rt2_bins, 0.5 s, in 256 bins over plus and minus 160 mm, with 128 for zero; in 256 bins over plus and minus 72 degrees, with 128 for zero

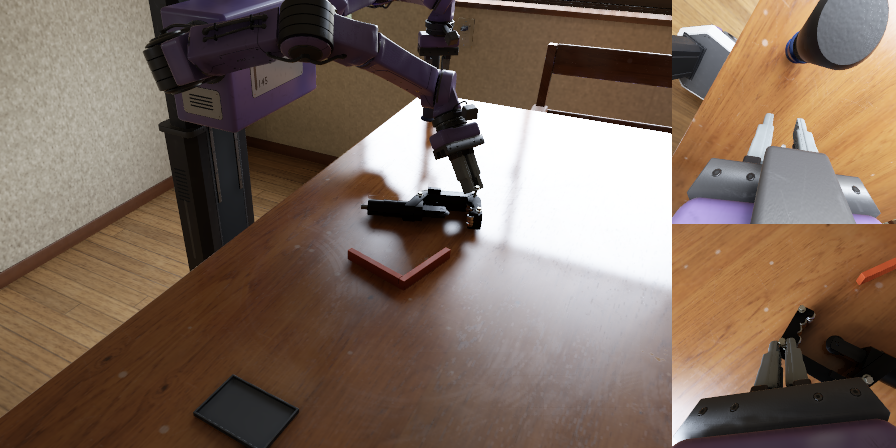R 605 -13 55, 53 -30 -79, -50 -86 -1, 11. L 382 331 139, 0 1 -100, 87 50 1, 30. Camera 880 -1028 600, -43 73 -53, 87 50 -1

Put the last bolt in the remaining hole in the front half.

0 130 126 133 151 166 132 233 128 128 128 128 128 128 172
